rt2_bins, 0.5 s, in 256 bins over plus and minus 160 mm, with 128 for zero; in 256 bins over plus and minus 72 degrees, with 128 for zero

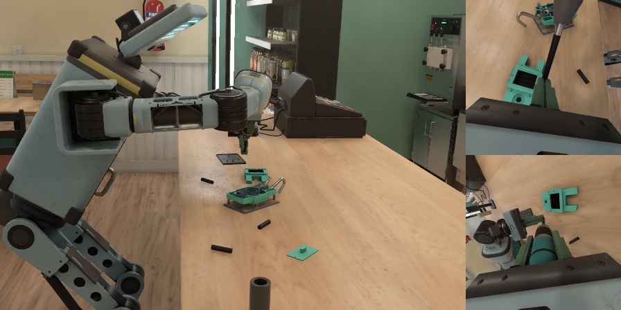R 516 180 218, 0 65 -76, 0 -76 -65, 37. L 513 295 97, 1 -69 -72, -100 -1 0, 2. Base. Camera 293 -1575 578, 9 96 -26, 100 -9 2

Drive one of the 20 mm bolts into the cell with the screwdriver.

0 128 126 130 128 128 128 255 128 128 128 128 128 128 255 128 128 128
